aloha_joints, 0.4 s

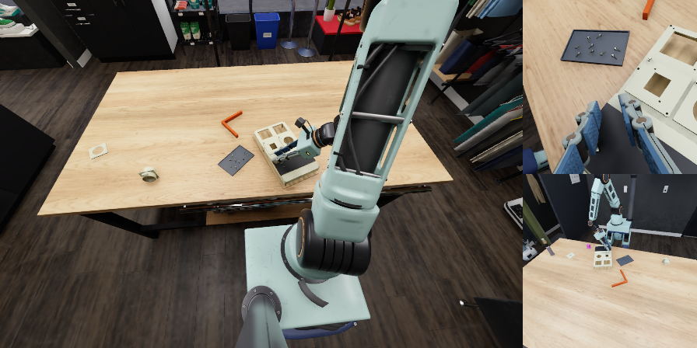R joints 13 31 -16 133 71 53 21, 402 20 844, 23 63 -75, 94 -35 -1, 28. Torso joints 309. Base. Camera -13 129 1428, 50 -5 -87, -9 -100 0
[0.222, 0.541, -0.271, 2.321, 1.245, 0.925, 0.364, 0.20, 0.309, 0.000, 0.000, 0.000]

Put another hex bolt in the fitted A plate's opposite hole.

[0.592, 0.897, -0.207, 2.195, 1.212, 1.410, -0.003, 0.23, 0.309, 0.000, 0.000, 0.000]
